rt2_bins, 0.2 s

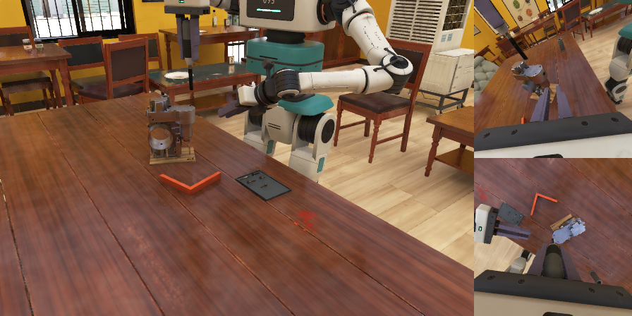R 476 -42 343, 0 0 -100, 23 -97 0, 30. L 439 71 178, 0 -86 -51, -95 16 -27, 17. Base. Camera 1214 818 553, -67 -60 -44, -67 74 1

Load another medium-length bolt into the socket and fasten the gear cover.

0 150 107 130 127 127 144 255 133 149 112 160 95 100 215 128 128 128
